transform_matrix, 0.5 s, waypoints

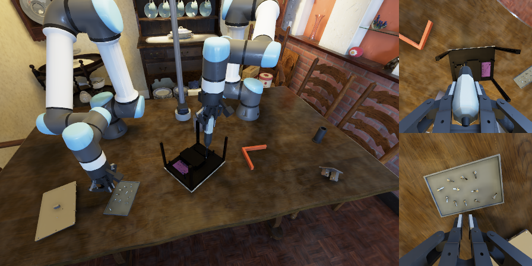R 490 -362 817, -1 0 -100, 86 -51 -1, 10. L 425 60 1018, -2 -4 -100, 50 -87 3, 32. Camera 957 -89 1446, -74 15 -66, 20 98 0
right matrix: 0.511 0.860 -0.010 0.490 0.860 -0.511 -0.001 -0.362 -0.006 -0.009 -1.000 0.817; gripper: 0.010
left matrix: 0.866 0.500 -0.016 0.425 0.499 -0.866 -0.039 0.060 -0.033 0.026 -0.999 1.018; gripper: 0.032

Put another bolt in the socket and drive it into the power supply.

right matrix: 0.324 0.945 -0.050 0.498 0.935 -0.328 -0.134 -0.352 -0.143 -0.004 -0.990 0.804; gripper: 0.009
left matrix: 0.866 0.499 -0.017 0.424 0.499 -0.866 -0.039 0.059 -0.034 0.025 -0.999 1.002; gripper: 0.023
